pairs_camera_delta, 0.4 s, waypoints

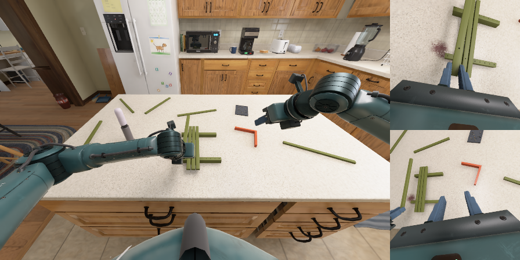R 248 -30 460, -11 20 97, 99 -10 14, 45. L -52 100 536, 6 30 95, 100 -2 -6, 17. Base. Head 0 39. Camera 527, 0 -78 -63

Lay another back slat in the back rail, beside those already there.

R: position x=+0 y=+1 z=+0 rotation rx=+0.3 ry=+0.3 rz=-0.5 | L: position x=-8 y=+36 z=+25 rotation rx=+0.1 ry=-1.4 rz=+2.5 grip=-8 | base forward=+0 left=+0 turn_left=+0.0
